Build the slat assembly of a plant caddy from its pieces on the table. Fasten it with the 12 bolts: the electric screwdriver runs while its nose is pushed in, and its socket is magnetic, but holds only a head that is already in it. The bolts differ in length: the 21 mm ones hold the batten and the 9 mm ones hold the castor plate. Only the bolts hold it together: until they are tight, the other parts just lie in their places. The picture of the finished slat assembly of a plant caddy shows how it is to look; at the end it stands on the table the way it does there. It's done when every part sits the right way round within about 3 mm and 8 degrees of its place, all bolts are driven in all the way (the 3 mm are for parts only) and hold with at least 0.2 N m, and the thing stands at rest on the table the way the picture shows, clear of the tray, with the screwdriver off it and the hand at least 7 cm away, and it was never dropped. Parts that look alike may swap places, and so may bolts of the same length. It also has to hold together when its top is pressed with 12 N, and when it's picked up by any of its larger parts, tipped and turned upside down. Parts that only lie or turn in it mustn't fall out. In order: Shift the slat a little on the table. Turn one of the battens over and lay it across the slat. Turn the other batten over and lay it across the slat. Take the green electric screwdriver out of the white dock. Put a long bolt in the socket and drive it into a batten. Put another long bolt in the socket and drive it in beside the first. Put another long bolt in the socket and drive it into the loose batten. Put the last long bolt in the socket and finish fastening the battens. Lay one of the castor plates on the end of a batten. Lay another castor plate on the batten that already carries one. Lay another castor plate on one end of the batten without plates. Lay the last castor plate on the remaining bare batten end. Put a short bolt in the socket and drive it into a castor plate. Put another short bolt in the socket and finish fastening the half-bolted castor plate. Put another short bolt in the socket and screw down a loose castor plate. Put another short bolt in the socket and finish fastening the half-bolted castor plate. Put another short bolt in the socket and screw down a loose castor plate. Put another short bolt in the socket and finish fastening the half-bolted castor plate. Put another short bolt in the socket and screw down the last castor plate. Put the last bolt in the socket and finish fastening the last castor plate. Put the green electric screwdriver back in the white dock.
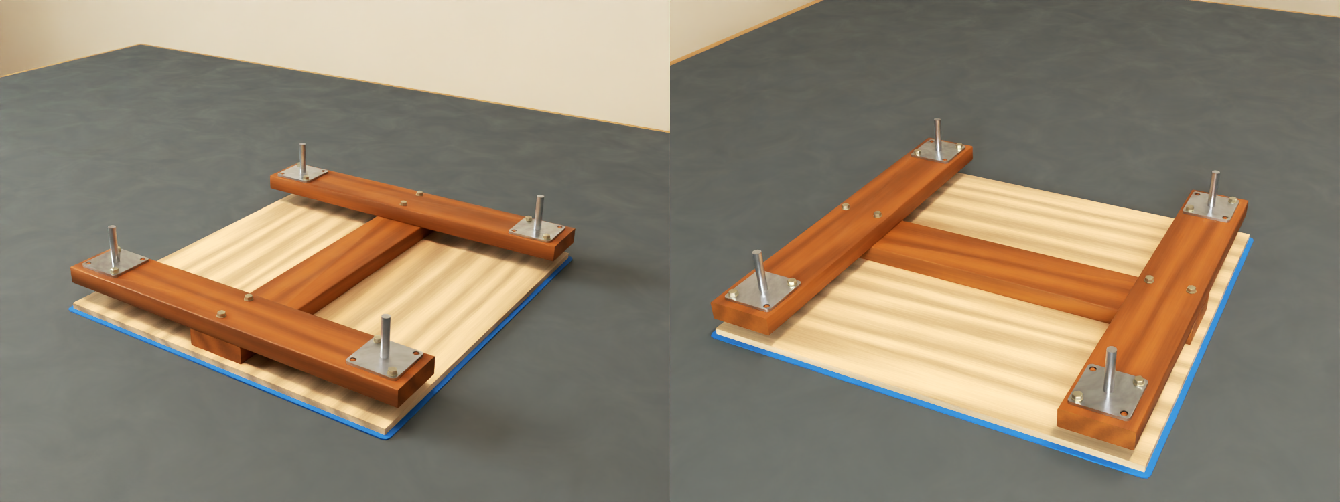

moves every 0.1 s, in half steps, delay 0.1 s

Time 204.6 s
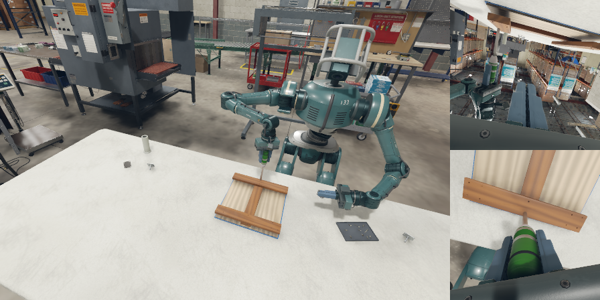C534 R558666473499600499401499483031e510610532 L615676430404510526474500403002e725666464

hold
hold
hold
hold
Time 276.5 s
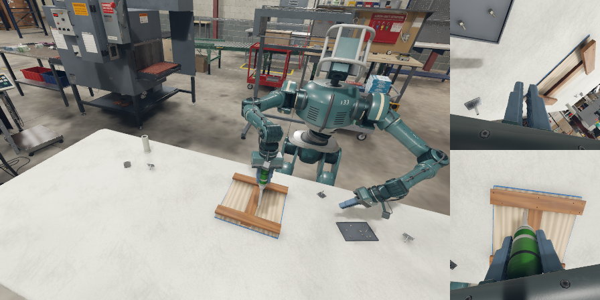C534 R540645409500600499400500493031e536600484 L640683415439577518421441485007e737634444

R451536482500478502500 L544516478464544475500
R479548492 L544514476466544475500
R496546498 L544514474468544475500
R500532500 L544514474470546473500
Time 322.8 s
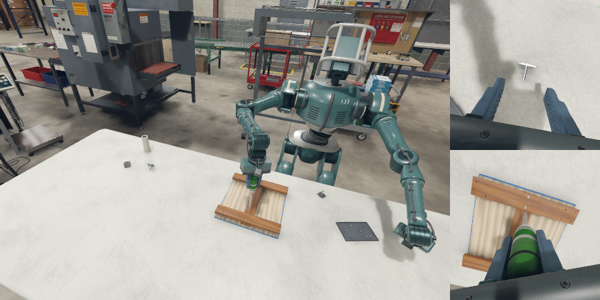C534 R535654419499600498401499483031e526605494 L698693385554572544563500422056e688626428

R494468576
R493468584e456484572
R495468588502500498500
R495470588
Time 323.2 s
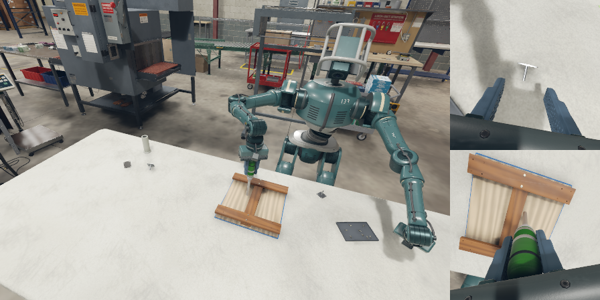C534 R534647437499600498401499483031e516602510 L698692385554572544563500422056e687626428

R493468588
R493468586
R493468586
R493468582
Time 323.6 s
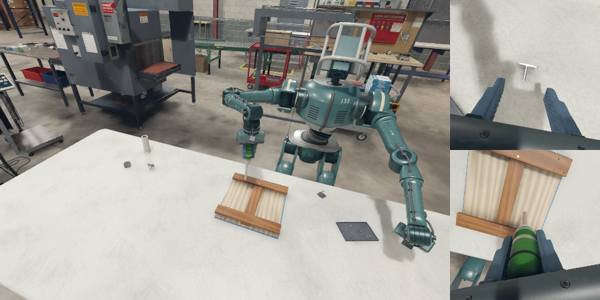C534 R533641453499600498401499483031e511601527 L698693385554572544563500422056e687626428

R496470576
R495476560504500500500
R497484540
R498492518
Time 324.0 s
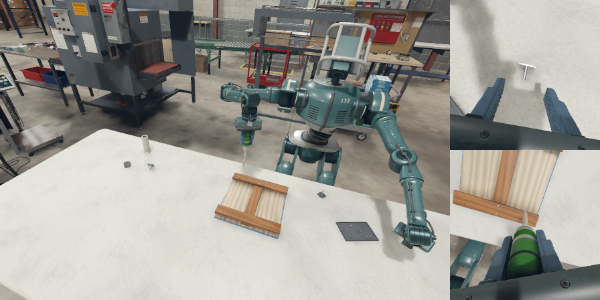C534 R531636468499600499401499483031e510600538 L698692385554572544563500422056e687626428

hold
hold
hold
hold
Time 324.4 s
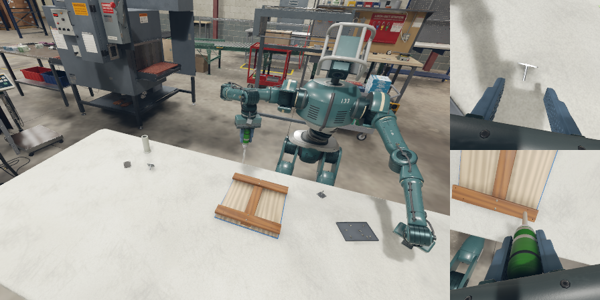C534 R531635469499600500401499483031e510600538 L698693385554572544563500422056e687626428

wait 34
L500500500500500500462
L508508505
L519522514
L524530520
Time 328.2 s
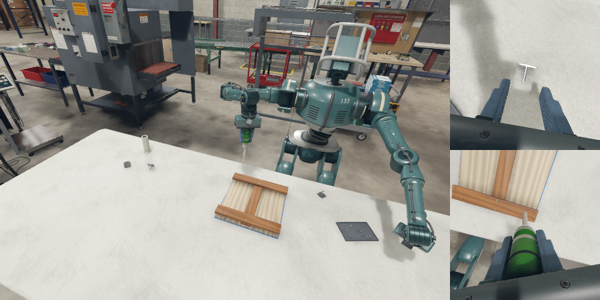C534 R531635469499600500401499483031e510600538 L701696387554572544563500422029e691626428

L524532520
L523528518
L519524516
L517520513
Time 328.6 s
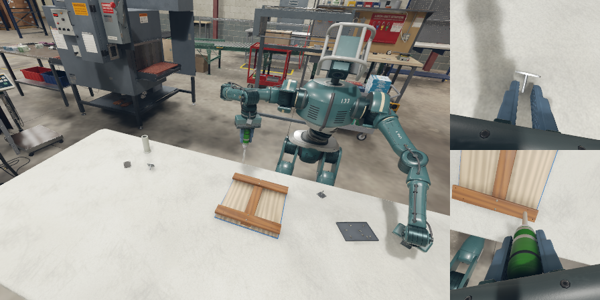C534 R531635469499600500401499483031e510600538 L705701390554572544563500422018e699627428

L515518511
L511516509
L509514509
hold
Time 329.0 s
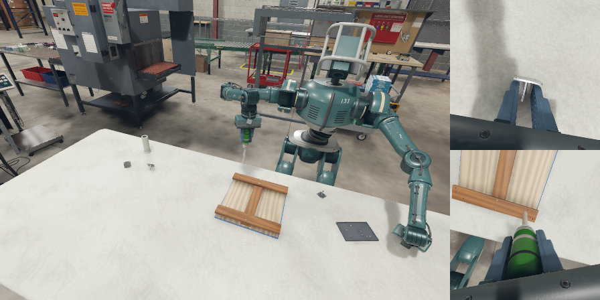C534 R531635469499600500401499483031e510600538 L708705392554572544563500422018e703629429

L502502502
hold
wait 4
L500500500500500500482
hold
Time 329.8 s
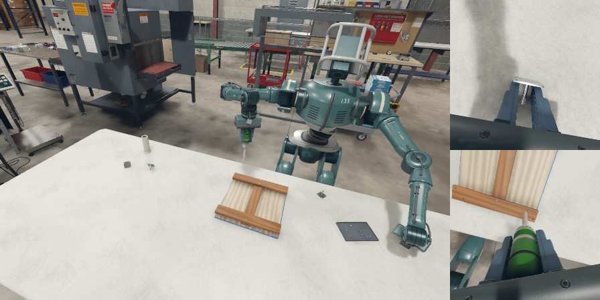C534 R531635469499600500401499483031e510600538 L708705393554572544563500422015e703629429

hold
hold
hold
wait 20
L500488500
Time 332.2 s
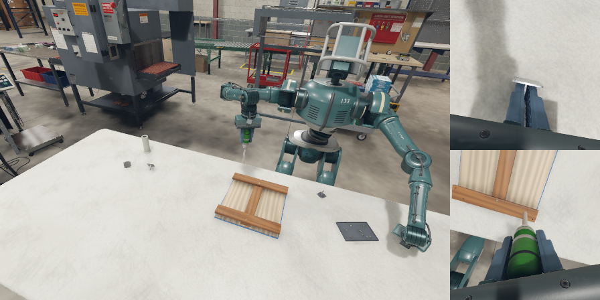C534 R531635469499600500401499483031e510600538 L708705393554572544563500422005e703629429

L500468498
L502458498497502510500
L502462500494502526500
L500474502491504539500
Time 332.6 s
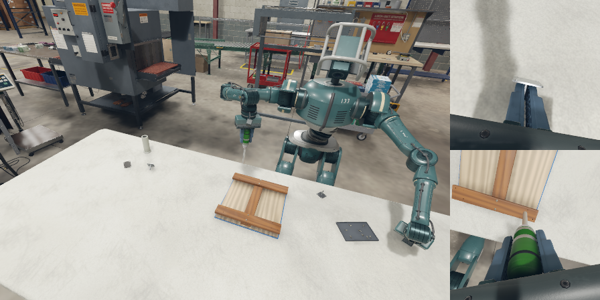C534 R531635469499600500401499483031e510600538 L708698392550576542562502421005e714621429

L498486502488504551500e596462524
Re500496504 L498494500485506557500
L496498500483506557500
L496500498481506557500
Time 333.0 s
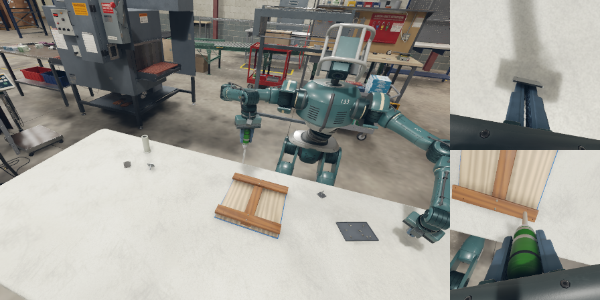C534 R531635469499600500401499483031e510600539 L707695393519593532555517418005e734615436

L496502498481508557500
L496502500479508556500
L496500500477508556500
L498498500475508556500
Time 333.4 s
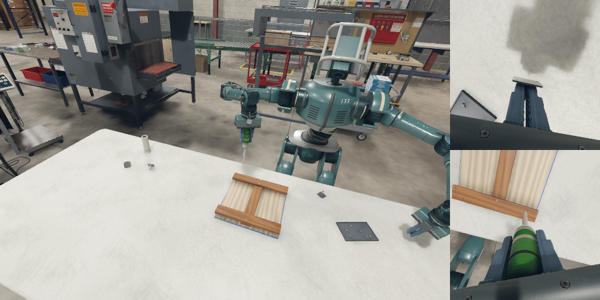C534 R531635469499600500401499483031e510600539 L706696393478596517540525412005e749615448

L498496500475508554500
L498494498475506554500
L498494498473506554500
L500500498471504552500
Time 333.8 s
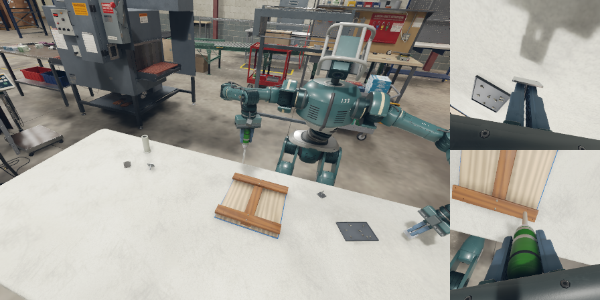C534 R531635470499600500401499483031e510600539 L706694392441581502526521406005e756617457

L502510498470504552500
L502516498472504548500e497548512
Re500500502 L500518498476502540500
L498518500479502534500
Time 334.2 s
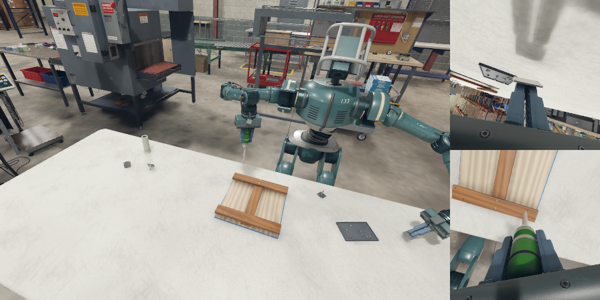C534 R531635469499600500401499483031e510600539 L706697392414549488517507402005e756626459

L500520502484500525500
L504524504490500517500
L500516500
L498514500498500502500e488522503
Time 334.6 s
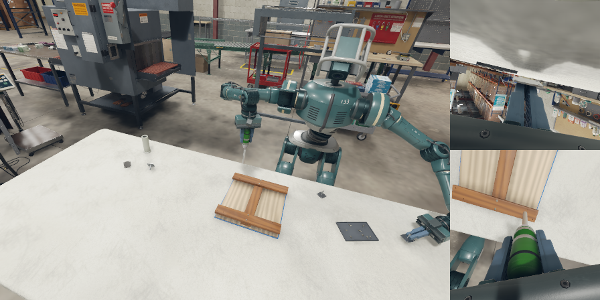C534 R531635469499600500401499483031e510600539 L706701392408536485517500401005e752637461

L500512500
L502510500
L500506500
hold
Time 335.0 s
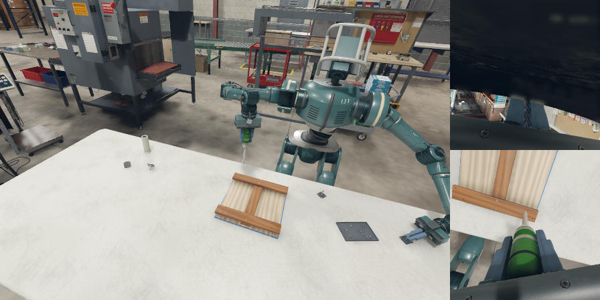C534 R531635469499600500401499483031e510600539 L706703392408536484517500401005e750640461

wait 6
L500502500500500500519
hold
hold
hold
hold
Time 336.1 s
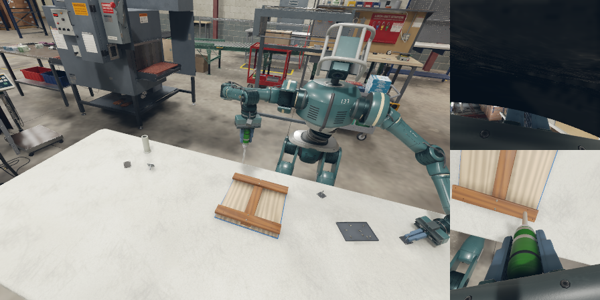C534 R531635470499600500401499483031e510600539 L706704392408535484517500401013e750640461

hold
L500498500
hold
hold
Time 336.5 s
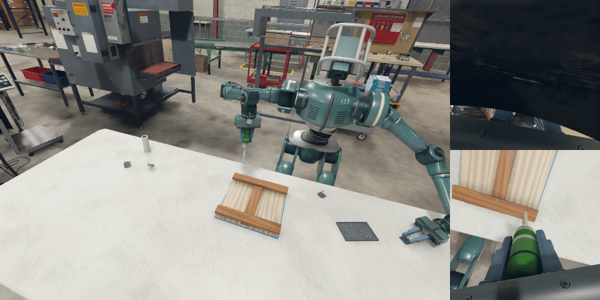C534 R531635469499600500401499483031e510600539 L706703392408535484517500401024e750640461

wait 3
L502498500
L510488501e507500509
L518480504
L522476504e513494515
L520474502500500500532
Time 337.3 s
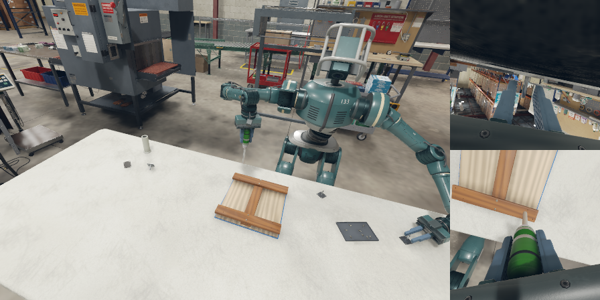C534 R531635470499600500401499483031e510600539 L709700392408536484517500401024e752639464

L510472503496504498500e515490515
L500468502487508491500e517488517
L498472500471516482500e517488517
L498478498460524475500e515488513
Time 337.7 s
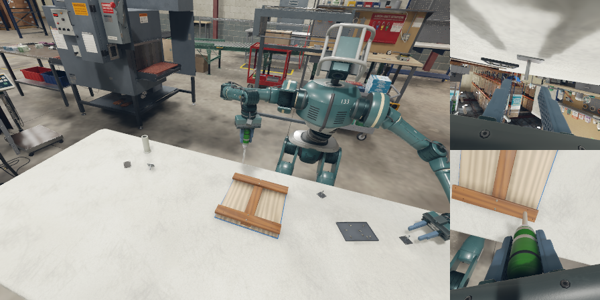C534 R531635469499600500401499483031e510599539 L711694393409539485512492401048e756636467

L498480498454528472500
L498480500452528470500
L498486500454530470500
L498492500456532472500
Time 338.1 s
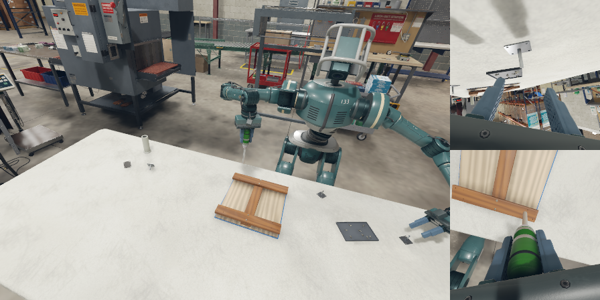C534 R531635470499600500401499483031e510600539 L710690393417554487486458411056e760631469

L498496500458534472500
L500500502460538473500
L500500500462538473500
L500502500462538471500
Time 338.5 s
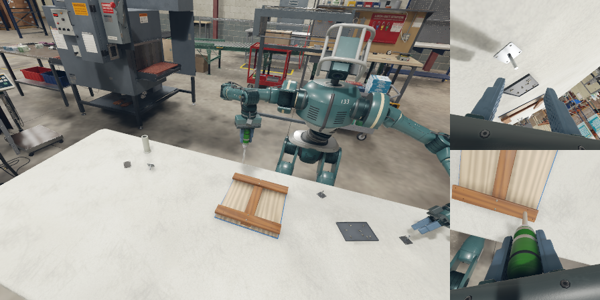C534 R531635469499600500401499483031e510600539 L710689393428569490449438440056e761627469

L500502500464542473500
L500502500468544473500
L500502502470546473500
L500502502470548473500
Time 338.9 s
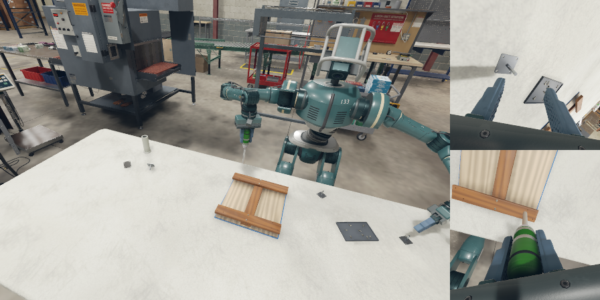C534 R531635469499600500401499483031e510600539 L710690393440579492425440474056e761626467

L500502500472548474500
L498500500472548474500
L498500500476550474500
L500500500480552474500
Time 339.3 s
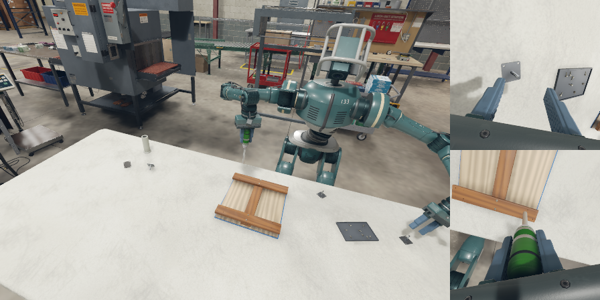C534 R531635469499600500401499483031e510600539 L710690393454589493412456518056e760626465

L500502500484552477500
L502502500484554477500
L500500500484554477500
L500498500486554477500
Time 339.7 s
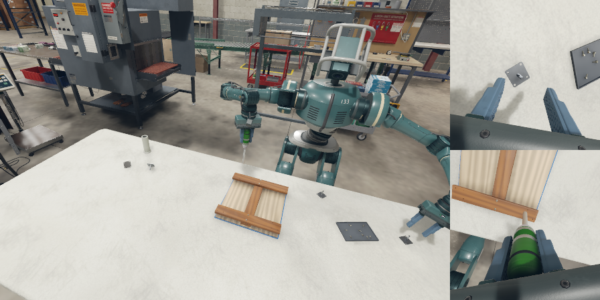C534 R531635469499600500401499483031e510600539 L710690392469595497422477558056e757628462

L502498500490556477500
L500500502496558478500
L500500502498556476500
L500498500496554478500
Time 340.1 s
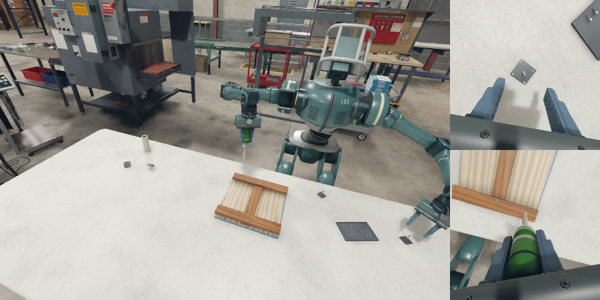C534 R531635469499600500401499483031e510600539 L710690392488599501456494590056e753630458

L500498500496550482500
L502500500497540486500
L502500498499520492500
hold
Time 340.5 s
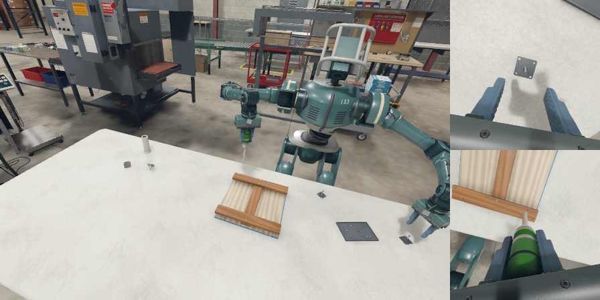C534 R531635469499600500401499483031e510600539 L710690392499600500483500599056e751631456

hold
hold
hold
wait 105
L496508500500500500463
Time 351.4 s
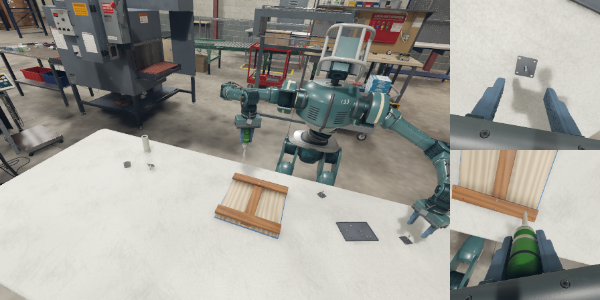C534 R531635469499600500401499483031e510600539 L710690392499600500483500599056e751631456

L492522499
L488534499500498500500
L488538497500496500500
L492536497
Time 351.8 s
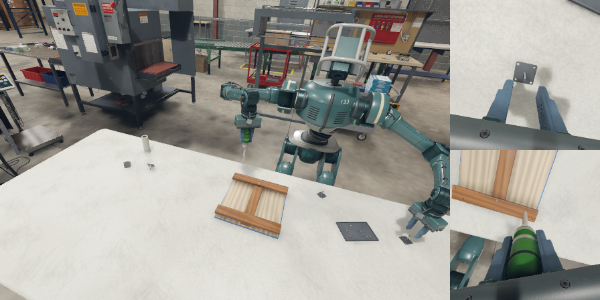C534 R531635469499600500401499483031e510600539 L708697391499600500481500598020e749634455

L496532500
L500528500
L498526500
L498520500
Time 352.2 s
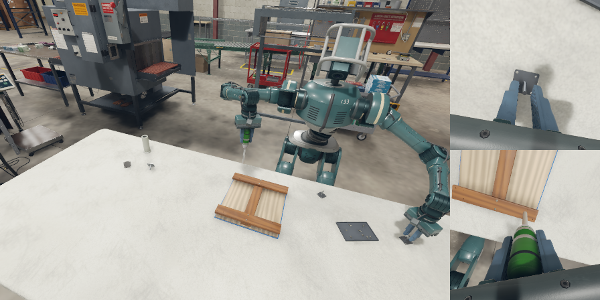C534 R531635469499600500401499483031e510600539 L707703392499600500481500598019e747637455

hold
hold
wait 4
L500500500500500500481
hold
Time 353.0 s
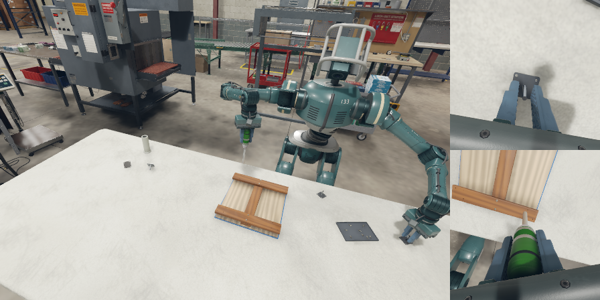C534 R531635469499600500401499483031e510600539 L707704391499600500481500598015e747637455

hold
hold
hold
hold
